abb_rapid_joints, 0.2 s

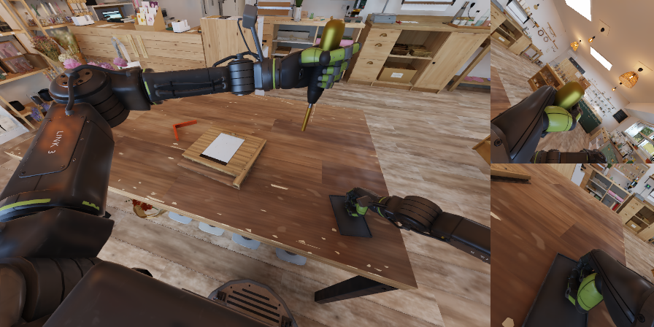R joints 75 65 -100 110 -134 39 -118, 484 -245 -3, -1 17 -99, 99 12 1, 0, tips 18 40 105, 19 53 107, 7 44 68, -10 40 61, -21 40 55. L joints 104 35 -97 94 31 25 158, 471 -73 450, -48 -87 7, -87 47 -15, 0, tips 36 -63 103, 20 -35 71, 5 -34 72, -8 -30 66, -21 -28 66. Torso joints 337. Base. Head 17 47. Camera 99 22 546, 65 20 -73, 29 -96 0
T_ROB_R: MoveAbsJ [74.9,64.7,-100.2,110.2,-133.8,38.9,-117.6], vmax, fine, tool0;
T_ROB_R: g_MoveTo 0.0;
T_ROB_R: Set_thumb [18.0,40.0,105.2];
T_ROB_R: Set_index [19.2,53.0,107.0];
T_ROB_R: Set_middle [6.6,44.0,68.1];
T_ROB_R: Set_ring [-9.6,40.2,60.5];
T_ROB_R: Set_little [-20.8,39.6,54.8];
T_ROB_L: MoveAbsJ [104.4,35.0,-96.9,94.1,31.0,24.8,158.3], vmax, fine, tool0;
T_ROB_L: g_MoveTo 0.0;
T_ROB_L: Set_thumb [36.3,-62.9,102.6];
T_ROB_L: Set_index [19.6,-34.6,71.3];
T_ROB_L: Set_middle [5.0,-33.6,71.6];
T_ROB_L: Set_ring [-8.5,-29.6,66.4];
T_ROB_L: Set_little [-21.1,-28.1,66.2];
Set_torso [337.2];
Set_base [0.0,0.0,0.0];
Set_head [16.8,46.8];

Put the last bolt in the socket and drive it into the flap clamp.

T_ROB_R: MoveAbsJ [75.0,64.9,-100.0,110.4,-133.7,39.2,-117.7], vmax, fine, tool0;
T_ROB_R: Set_thumb [18.7,43.1,104.3];
T_ROB_R: Set_index [19.9,49.8,105.7];
T_ROB_R: Set_middle [6.6,44.0,65.1];
T_ROB_R: Set_ring [-9.6,40.7,57.8];
T_ROB_R: Set_little [-20.6,39.6,53.5];
T_ROB_L: MoveAbsJ [104.9,34.9,-97.3,94.0,30.8,24.9,158.6], vmax, fine, tool0;
T_ROB_L: g_MoveTo 0.5;
T_ROB_L: Set_thumb [34.5,-65.8,101.3];
T_ROB_L: Set_index [21.7,-43.0,55.9];
T_ROB_L: Set_middle [5.2,-44.6,55.6];
T_ROB_L: Set_ring [-10.6,-43.5,54.0];
T_ROB_L: Set_little [-21.2,-39.1,45.4];
Set_base [0.1,0.0,0.0];
